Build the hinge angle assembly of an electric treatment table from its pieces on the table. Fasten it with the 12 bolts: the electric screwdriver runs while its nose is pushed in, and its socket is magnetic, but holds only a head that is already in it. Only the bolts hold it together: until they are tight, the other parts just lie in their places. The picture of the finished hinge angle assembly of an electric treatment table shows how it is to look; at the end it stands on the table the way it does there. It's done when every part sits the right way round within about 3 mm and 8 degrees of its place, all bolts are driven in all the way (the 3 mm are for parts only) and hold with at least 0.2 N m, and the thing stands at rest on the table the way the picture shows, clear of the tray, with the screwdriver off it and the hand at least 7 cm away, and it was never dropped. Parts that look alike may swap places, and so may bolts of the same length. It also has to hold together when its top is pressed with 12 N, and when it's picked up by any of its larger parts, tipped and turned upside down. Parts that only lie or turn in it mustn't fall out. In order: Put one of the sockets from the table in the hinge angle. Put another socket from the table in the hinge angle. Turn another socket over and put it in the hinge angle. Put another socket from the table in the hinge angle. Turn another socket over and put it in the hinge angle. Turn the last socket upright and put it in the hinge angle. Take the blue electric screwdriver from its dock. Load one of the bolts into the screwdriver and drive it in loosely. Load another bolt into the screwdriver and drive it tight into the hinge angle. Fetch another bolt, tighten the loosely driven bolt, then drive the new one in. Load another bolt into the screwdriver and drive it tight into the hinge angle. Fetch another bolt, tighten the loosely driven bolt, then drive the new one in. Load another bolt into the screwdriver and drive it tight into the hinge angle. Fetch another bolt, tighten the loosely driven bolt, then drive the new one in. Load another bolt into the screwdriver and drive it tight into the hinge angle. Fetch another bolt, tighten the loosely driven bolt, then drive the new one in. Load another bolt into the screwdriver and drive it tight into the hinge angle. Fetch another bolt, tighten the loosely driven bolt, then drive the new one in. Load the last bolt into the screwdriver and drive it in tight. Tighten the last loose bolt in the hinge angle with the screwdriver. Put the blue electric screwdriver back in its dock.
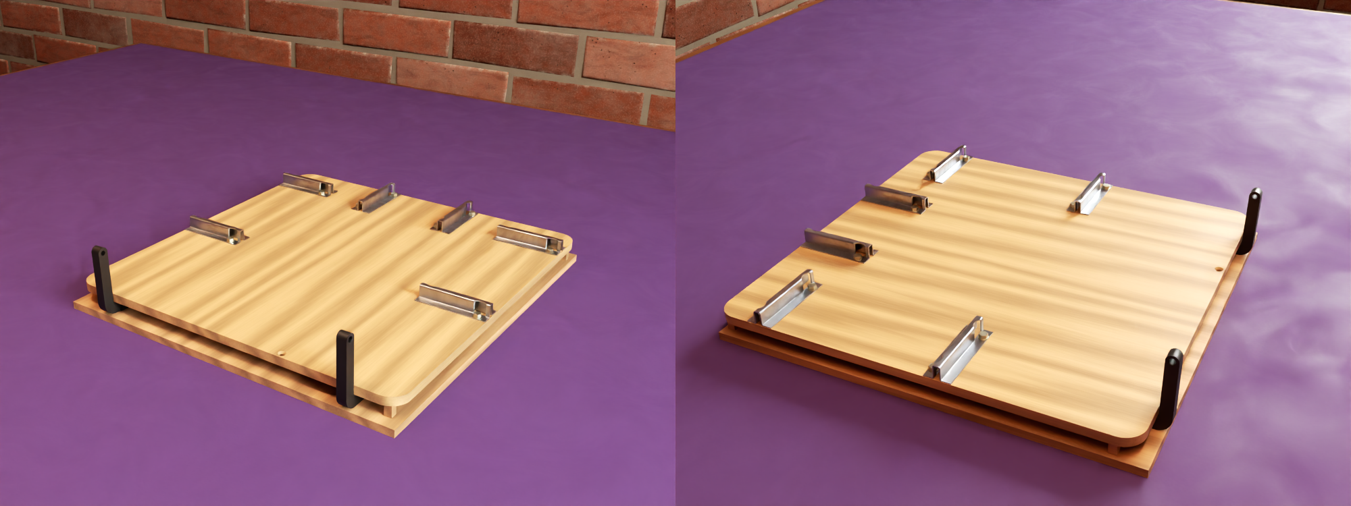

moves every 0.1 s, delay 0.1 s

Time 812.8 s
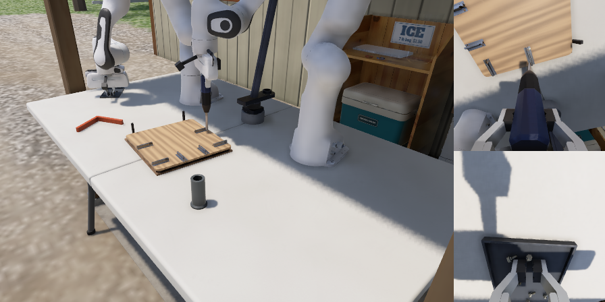C529 R351645665500600500401500487008e408500647 L481595549500600501470499595033e577481516

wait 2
R500500500500500500492
L500501500
L501503500
L502505500
L502506500
hold
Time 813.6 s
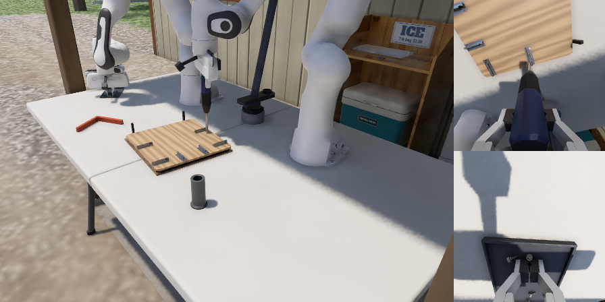C529 R351645665500600500401500487002e408500647 L482596549499600501470499595033e577481516

hold
R500496500
R500492500
R500486500
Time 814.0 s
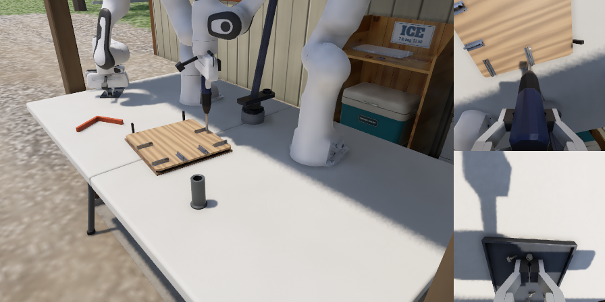C529 R351645665500600500401500487002e408499647 L482596549499600501470499595033e577481516

R501484500 L502504500
R500485500
R501491500 L501504500
R500496500
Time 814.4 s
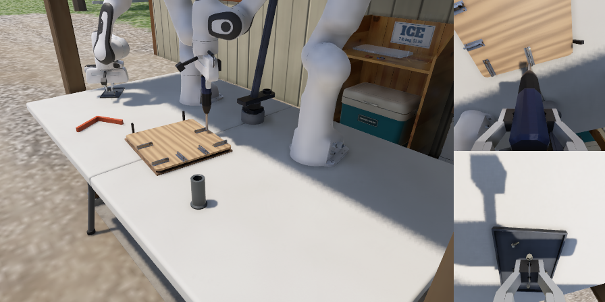C529 R351639665500600500401500487002e413496646 L482596549499600501470499595033e577481516

R500498500 L501505500
hold
hold
hold
